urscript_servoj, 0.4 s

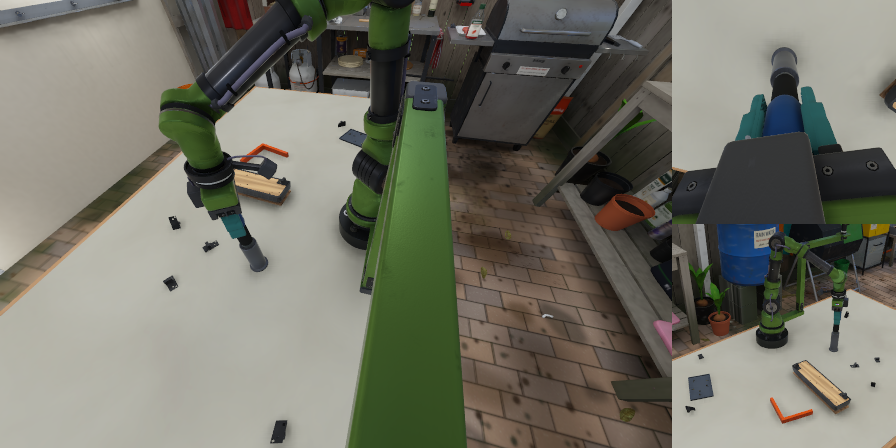R joints -50 1 -14 120 -18 66 -18, 265 193 175, 6 3 -100, 59 -81 1, 34. Camera -3 427 540, 14 -60 -78, -97 -23 0
servoj([-0.8759, 0.0134, -0.2444, 2.0891, -0.3145, 1.1462, -0.3107])
rq_move(162)

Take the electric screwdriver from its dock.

servoj([-0.8719, -0.0425, -0.2327, 1.9912, -0.3901, 1.3400, -0.3652])
rq_move(189)
